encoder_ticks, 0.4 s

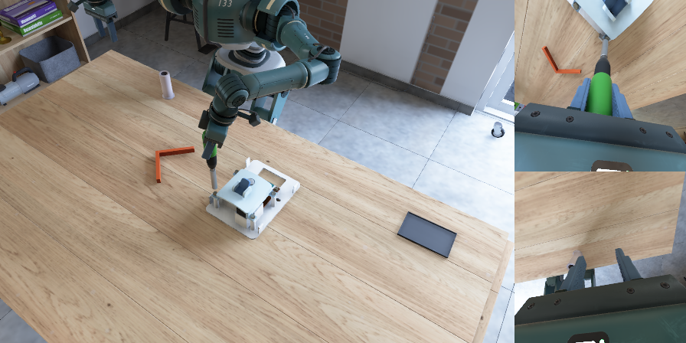R joints 140 74 -120 126 -69 98 49, 329 -310 266, 0 1 -100, 0 -100 -1, 53. L joints 102 57 -91 77 -72 85 141, 550 331 256, 17 -31 -94, 87 50 -1, 34. Torso joints 342. Base. Camera 1100 879 1027, -54 -38 -75, -58 82 0
3638,2895,682,3478,1259,3158,2611,53,3210,2697,1012,2924,1226,3012,3652,34,342,0,0,2048

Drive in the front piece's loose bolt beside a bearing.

3638,2896,681,3479,1259,3158,2611,53,3206,2697,1011,2923,1225,3008,3649,0,342,0,0,2048
